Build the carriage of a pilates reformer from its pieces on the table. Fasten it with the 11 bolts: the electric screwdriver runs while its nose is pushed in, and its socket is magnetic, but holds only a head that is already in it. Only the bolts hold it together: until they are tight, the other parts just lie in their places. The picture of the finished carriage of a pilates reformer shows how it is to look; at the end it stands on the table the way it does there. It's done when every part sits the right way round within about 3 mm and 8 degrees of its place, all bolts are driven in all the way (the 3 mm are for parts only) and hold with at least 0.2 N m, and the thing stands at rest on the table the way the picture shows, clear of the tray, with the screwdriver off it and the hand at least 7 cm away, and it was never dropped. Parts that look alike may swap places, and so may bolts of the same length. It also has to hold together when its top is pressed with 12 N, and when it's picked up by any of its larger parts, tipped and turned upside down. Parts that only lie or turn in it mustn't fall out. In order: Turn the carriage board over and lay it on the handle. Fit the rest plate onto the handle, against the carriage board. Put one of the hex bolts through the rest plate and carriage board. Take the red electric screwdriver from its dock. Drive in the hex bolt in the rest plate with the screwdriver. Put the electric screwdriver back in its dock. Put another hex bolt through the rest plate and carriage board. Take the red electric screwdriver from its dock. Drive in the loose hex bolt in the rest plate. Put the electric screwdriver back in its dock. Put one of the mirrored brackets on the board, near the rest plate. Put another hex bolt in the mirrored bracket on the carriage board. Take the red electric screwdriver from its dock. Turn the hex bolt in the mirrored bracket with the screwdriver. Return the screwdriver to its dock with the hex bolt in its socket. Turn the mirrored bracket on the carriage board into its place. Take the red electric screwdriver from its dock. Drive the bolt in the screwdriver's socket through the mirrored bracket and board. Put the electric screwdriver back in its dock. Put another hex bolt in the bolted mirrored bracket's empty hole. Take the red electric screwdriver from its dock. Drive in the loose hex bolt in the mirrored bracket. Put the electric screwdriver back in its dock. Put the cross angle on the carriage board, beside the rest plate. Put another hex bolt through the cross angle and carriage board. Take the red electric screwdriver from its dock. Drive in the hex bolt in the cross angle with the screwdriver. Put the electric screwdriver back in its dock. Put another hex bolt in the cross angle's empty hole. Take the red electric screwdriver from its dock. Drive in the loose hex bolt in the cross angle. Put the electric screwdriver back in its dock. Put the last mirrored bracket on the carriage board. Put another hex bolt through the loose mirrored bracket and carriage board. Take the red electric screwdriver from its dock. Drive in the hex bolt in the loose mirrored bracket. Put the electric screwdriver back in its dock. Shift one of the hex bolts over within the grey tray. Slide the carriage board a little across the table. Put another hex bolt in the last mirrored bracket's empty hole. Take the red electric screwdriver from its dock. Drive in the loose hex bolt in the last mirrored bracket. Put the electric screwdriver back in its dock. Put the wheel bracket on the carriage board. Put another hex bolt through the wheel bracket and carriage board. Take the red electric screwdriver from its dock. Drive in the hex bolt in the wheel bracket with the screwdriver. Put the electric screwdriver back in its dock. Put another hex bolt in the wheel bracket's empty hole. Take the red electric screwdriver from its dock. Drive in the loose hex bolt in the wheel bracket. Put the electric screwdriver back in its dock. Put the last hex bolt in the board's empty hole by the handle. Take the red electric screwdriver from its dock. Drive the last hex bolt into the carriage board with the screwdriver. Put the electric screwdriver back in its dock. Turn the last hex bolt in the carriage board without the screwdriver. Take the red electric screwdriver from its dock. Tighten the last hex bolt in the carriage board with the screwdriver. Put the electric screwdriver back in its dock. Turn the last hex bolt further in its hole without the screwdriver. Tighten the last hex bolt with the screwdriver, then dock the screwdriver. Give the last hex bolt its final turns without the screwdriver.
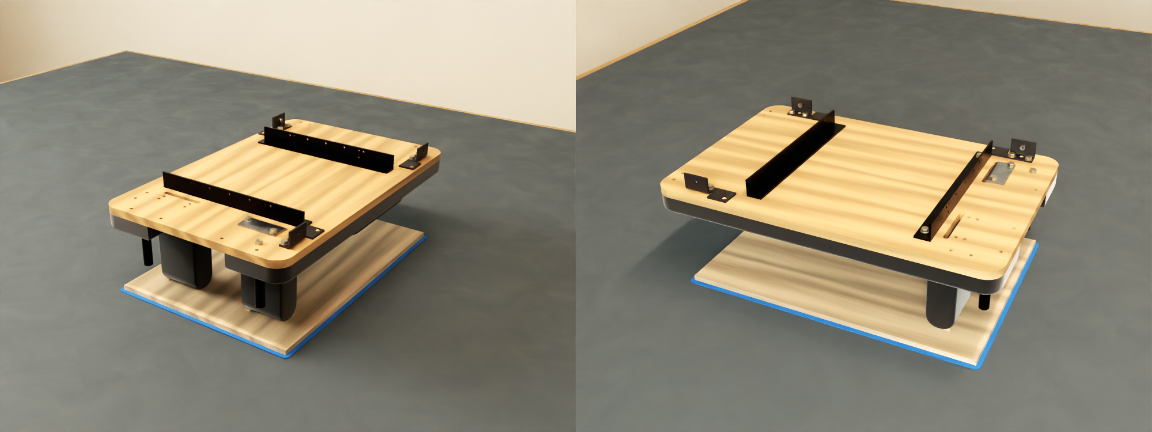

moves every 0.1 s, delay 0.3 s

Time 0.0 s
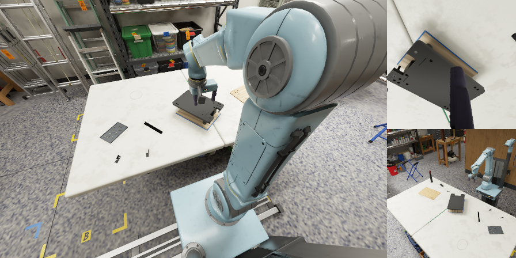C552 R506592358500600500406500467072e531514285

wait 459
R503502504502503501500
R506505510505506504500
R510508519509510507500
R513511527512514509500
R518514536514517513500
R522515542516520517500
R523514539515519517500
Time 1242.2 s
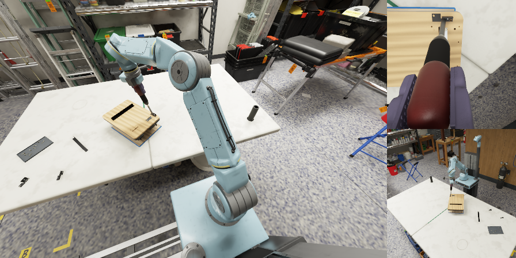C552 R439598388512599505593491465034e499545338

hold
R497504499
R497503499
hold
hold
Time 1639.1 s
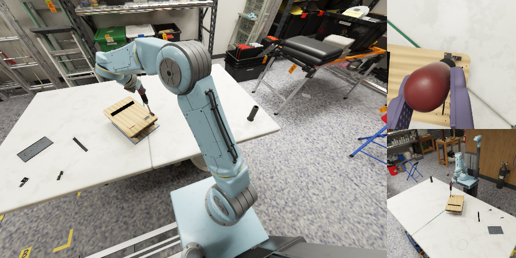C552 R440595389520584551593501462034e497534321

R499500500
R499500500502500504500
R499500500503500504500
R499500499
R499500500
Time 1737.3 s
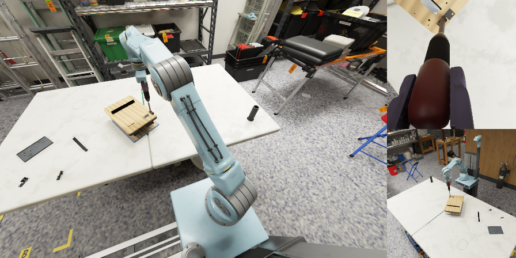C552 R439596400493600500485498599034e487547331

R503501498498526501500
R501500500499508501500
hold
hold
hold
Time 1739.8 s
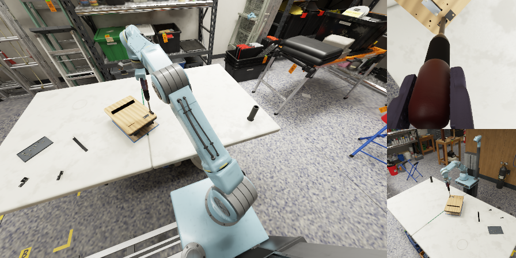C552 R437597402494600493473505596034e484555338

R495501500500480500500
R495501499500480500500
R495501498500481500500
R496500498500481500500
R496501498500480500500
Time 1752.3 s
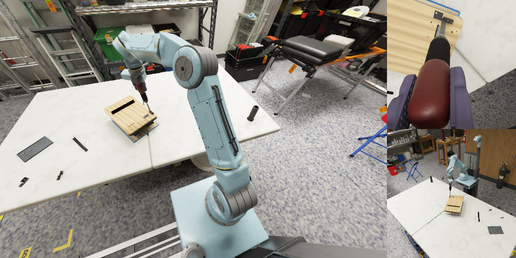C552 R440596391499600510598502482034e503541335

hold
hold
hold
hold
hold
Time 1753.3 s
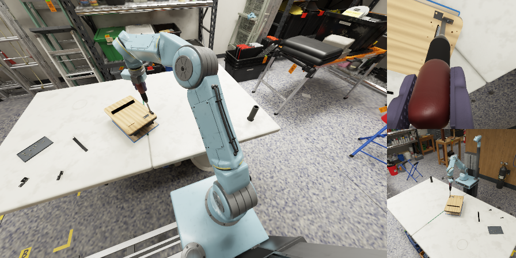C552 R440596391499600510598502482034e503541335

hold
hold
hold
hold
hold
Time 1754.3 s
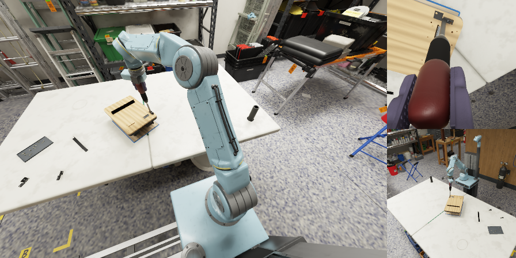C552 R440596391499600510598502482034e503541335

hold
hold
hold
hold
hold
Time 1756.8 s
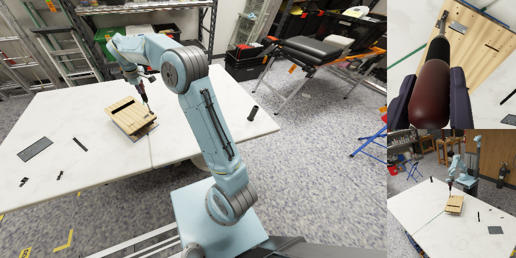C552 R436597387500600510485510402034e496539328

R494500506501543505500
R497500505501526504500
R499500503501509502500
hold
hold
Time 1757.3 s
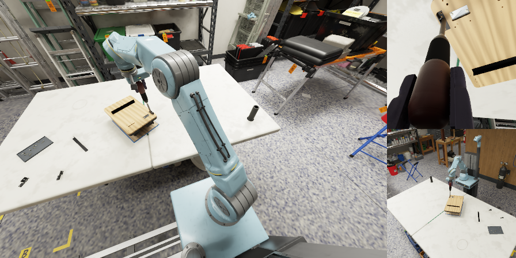C552 R433597389500600509414505449034e490541327

R500500501
hold
hold
hold
hold
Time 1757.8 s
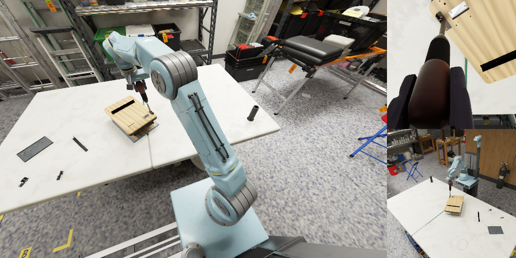C552 R432597389500600509410504456034e489542327

hold
hold
hold
hold
hold
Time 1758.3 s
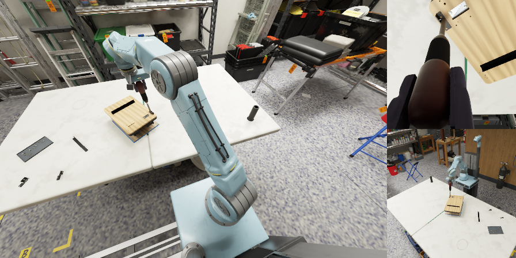C552 R432597389500600509410504456034e490542327

hold
hold
hold
hold
hold
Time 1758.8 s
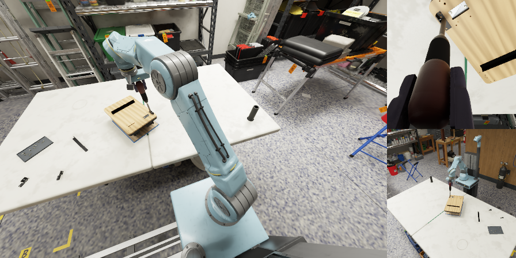C552 R432597389500600509410504456034e490542327

hold
hold
hold
hold
hold
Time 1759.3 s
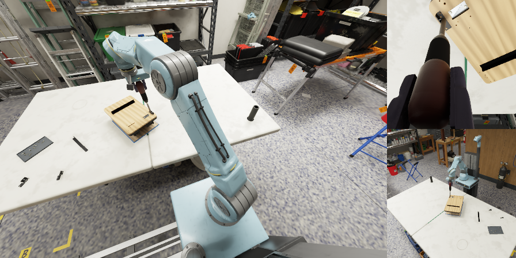C552 R432597389500600509410504456034e490542327

hold
hold
hold
hold
R499500502501503501500
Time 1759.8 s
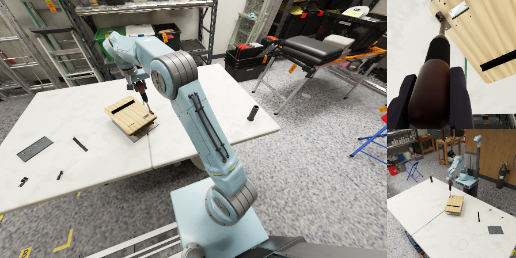C552 R432597389500600509410504456034e490542327

R499500504501519502500
R498500506501537504500
R499500507501546505500
R499500508501547504500
R501500508501546504500
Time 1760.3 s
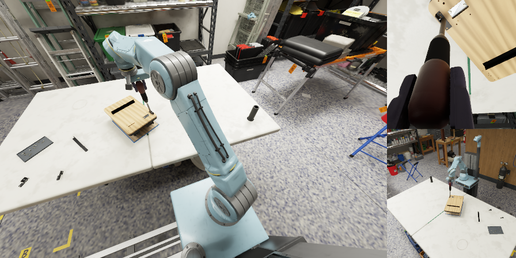C552 R432597390500600509406503467034e489542327

R503500507501546504500
R504500506501547505500
R504500505501546504500
R504500504501546504500
R506500504500546504500
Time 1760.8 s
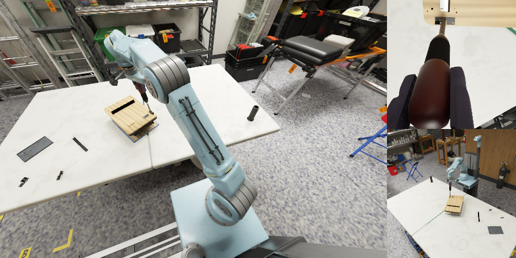C552 R432596393500600509415495552034e485545327

R507500503500546504500
R507500501500546504500
R507500499500547504500
R506501498500544504500
R504501498500527503500
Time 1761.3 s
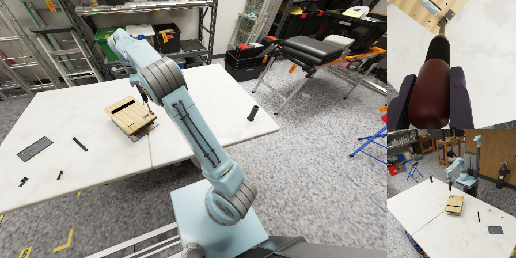C552 R435596396500600509486491599034e482545325

hold
hold
hold
R500501500500500500500
hold
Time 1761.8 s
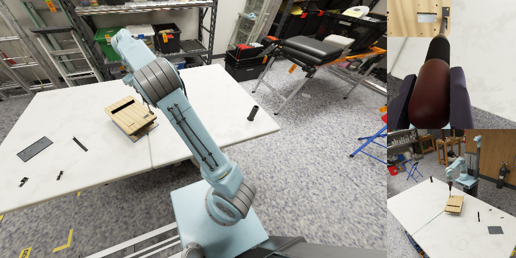C552 R437596395500600509545492589034e480544321

hold
hold
R500501500500498500500
R500501501500490500500
R500500502500481500500
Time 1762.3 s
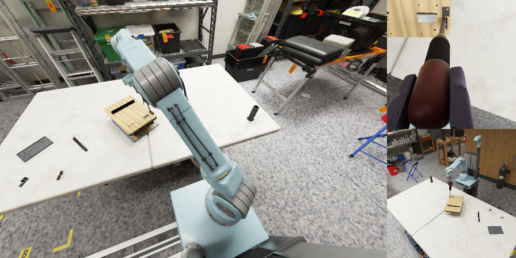C552 R437596395500600509545492589034e480544321

R500501502499477500500
R499501502500476500500
R499501502500476500500
R499501502500476500500
R499500502500476500500
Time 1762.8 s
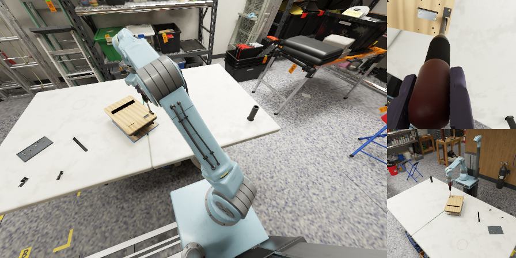C552 R437596396498600509523492597034e482544323

R499500501500476500500
R499500501500476500500
R499500501500477500500
R499500501500477500500
R499500501500476500500
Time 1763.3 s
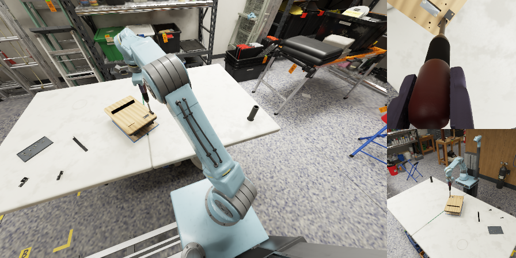C552 R437596397495600507478492597034e485543325

R499500501500477500500
R500500501500477500500
R500500500501477500500
R499500500501477500500
R499500500501477499500
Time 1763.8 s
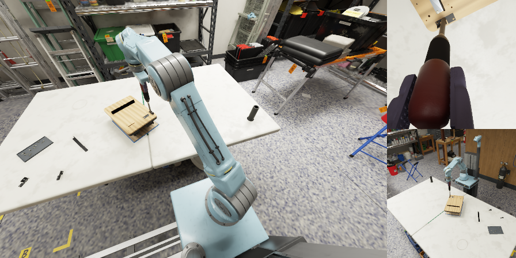C552 R436596397492600504438492578034e488544328

R499500500500477500500
R499500500501477500500
R498500500501477499500
R498500500501477499500
R499500501500477500500
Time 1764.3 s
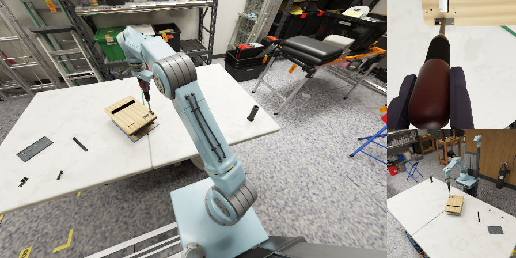C552 R436596397490600501411491544034e490545331

R499500500500477500500
R499500500501477500500
R500500500501477500500
R500500500501477500500
R499500499501476500500
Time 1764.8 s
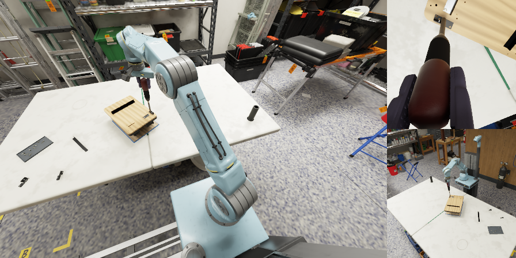C552 R435596397491600497400491501034e490547334

R499501499501477500500
R500501500501477500500
R499501500501477500500
R499501500501477500500
R499501499501477500500
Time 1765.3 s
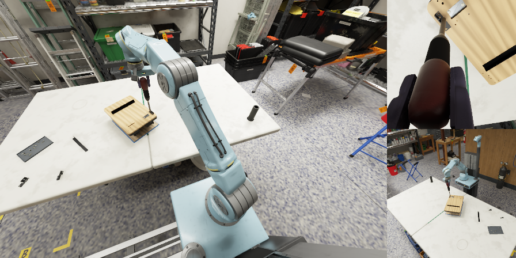C552 R435596396493600494410491458034e490549337

R499501499501477500500
R499500500501477501500
R500501500501477501500
R500501500501477501500
R499501500501476500500
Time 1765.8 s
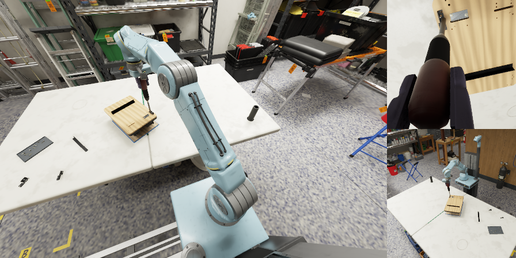C552 R435596396496600492437491423034e490552339

R499501500501477500500
R500501500500477501500
R500500500500477501500
R500501500501477501500
R500501500501477501500
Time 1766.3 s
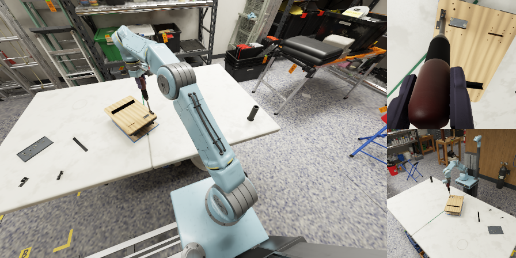C552 R435596395500600491476491403034e489553340

R500501500500477501500
R500501500500477501500
R500500499500477501500
R500500499500477501500
R500500499500477501500
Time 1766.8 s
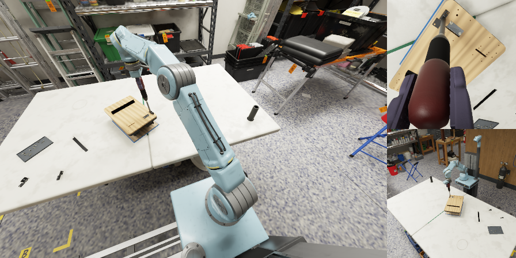C552 R435596395504600492521491403034e489554340

R501500500500477501500
R501500500500477501500
R501500501500477501500
R500500501500477500500
R500501501500477500500e504501503
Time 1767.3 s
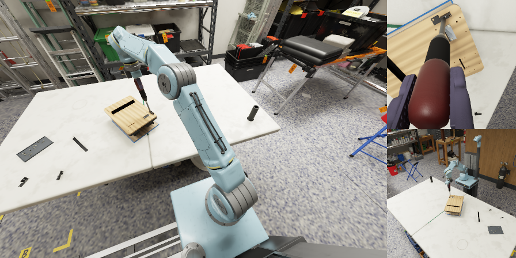C552 R436596395507600495561492421034e489553340

R500501500500477500500
R501501501499479501500
R500501500499487501500
R500501500
R499501500500500500500
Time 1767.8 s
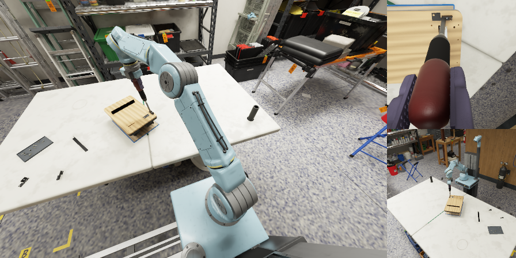C552 R436596395509600498589491456034e490553341

hold
R500501500
hold
hold
hold
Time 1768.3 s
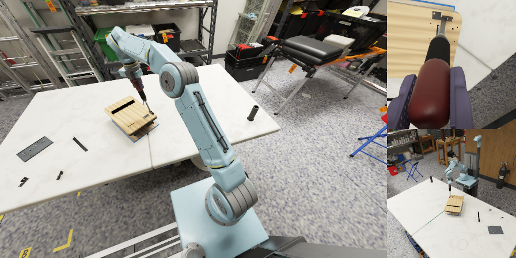C552 R436596395509600499594491466034e491553341

hold
hold
hold
hold
hold
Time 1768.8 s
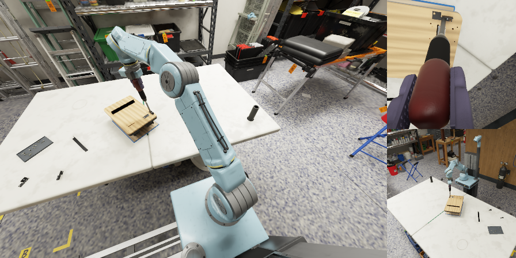C552 R436596395509600499594491466034e491553341

hold
hold
hold
hold
hold
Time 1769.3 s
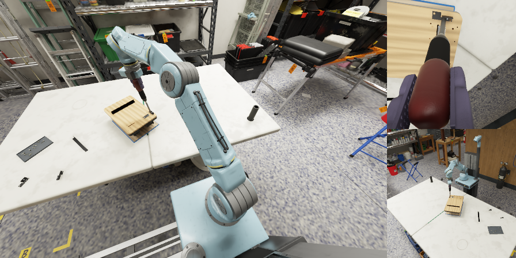C552 R436596395509600498594491466034e491553341

hold
hold
hold
hold
hold
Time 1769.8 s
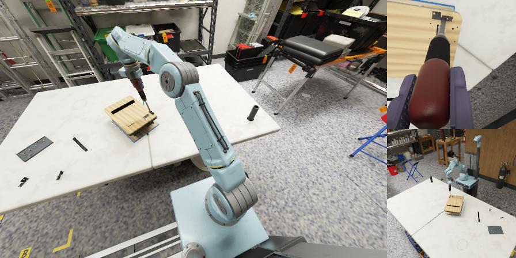C552 R436596395509600499594491466034e491553341

hold
hold
hold
hold
hold
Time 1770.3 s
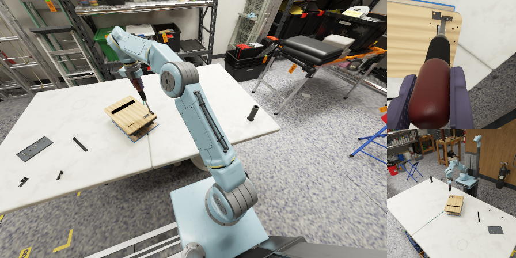C552 R436596395509600498594491466034e491553341

hold
hold
hold
hold
hold
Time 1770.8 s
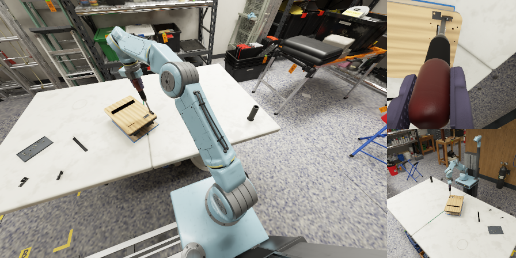C552 R436596395509600498594491466034e491553341

hold
hold
hold
hold
hold
